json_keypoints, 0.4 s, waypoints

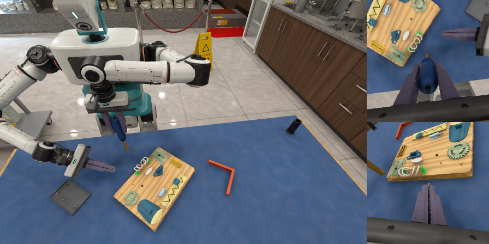R 409 -15 65, 9 81 -58, 69 -47 -55, 2. L 354 61 266, 0 0 -100, 2 -100 0, 32. Base. Camera 801 238 768, -67 12 -73, 15 99 2
{"right": {"points": [398.7, -112.0, 134.4, 401.7, -9.8, 70.6, 416.8, -20.0, 58.7]}, "left": {"points": [353.5, 61.1, 386.3, 354.5, 35.1, 266.3, 353.6, 87.5, 266.4]}, "base": [0.0, 0.0, 0.000]}

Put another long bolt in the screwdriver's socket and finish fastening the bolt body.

{"right": {"points": [372.1, -93.0, 115.9, 374.2, 21.6, 79.1, 392.6, 17.4, 72.5]}, "left": {"points": [351.6, 59.6, 385.6, 352.1, 38.1, 265.7, 351.4, 80.7, 265.6]}}
